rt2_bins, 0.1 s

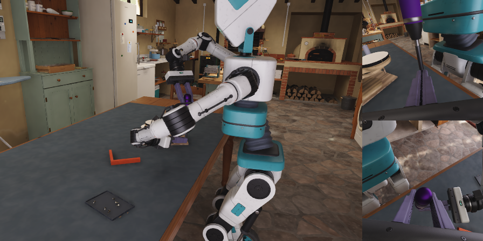R 291 114 1030, -43 42 -80, 70 72 0, 35. L 301 120 859, -52 -81 -27, -84 54 0, 2. Base. Camera -5 1240 1311, 27 -92 -29, -96 -29 4

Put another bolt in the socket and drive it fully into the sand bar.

0 128 128 128 128 128 128 205 128 128 128 128 128 128 231 128 128 128
